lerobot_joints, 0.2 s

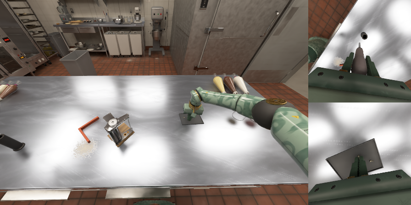R joints 84 26 -107 57 -109 76 -163, 589 -242 15, 0 0 -100, 11 99 0, 2. L joints 116 72 -88 37 -152 134 33, 399 717 329, 0 0 -100, 87 49 -1, 35. Torso joints 308. Base. Head 0 44. Camera 160 1 587, 72 0 -70, 0 -100 0
{"right_j1.pos": 84.3, "right_j2.pos": 26.2, "right_j3.pos": -106.7, "right_j4.pos": 56.6, "right_j5.pos": -109.2, "right_j6.pos": 75.7, "right_j7.pos": -163.0, "right_grip.pos": 2, "left_j1.pos": 116.0, "left_j2.pos": 71.9, "left_j3.pos": -88.0, "left_j4.pos": 37.4, "left_j5.pos": -152.0, "left_j6.pos": 134.3, "left_j7.pos": 33.2, "left_grip.pos": 32, "t1.pos": 308.2, "forward.pos": 0.0, "left.pos": 0.0, "turn_left.pos": 0.0, "pan.pos": 0.0, "tilt.pos": 44.2}

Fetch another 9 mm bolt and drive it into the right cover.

{"right_j1.pos": 85.7, "right_j2.pos": 27.0, "right_j3.pos": -106.9, "right_j4.pos": 58.4, "right_j5.pos": -109.3, "right_j6.pos": 76.7, "right_j7.pos": -162.6, "right_grip.pos": 0, "left_j1.pos": 116.7, "left_j2.pos": 73.7, "left_j3.pos": -88.4, "left_j4.pos": 43.0, "left_j5.pos": -152.0, "left_j6.pos": 136.8, "left_j7.pos": 33.0, "left_grip.pos": 23, "t1.pos": 308.3, "forward.pos": 0.0, "left.pos": -0.3, "turn_left.pos": 0.0, "pan.pos": 0.0, "tilt.pos": 44.2}
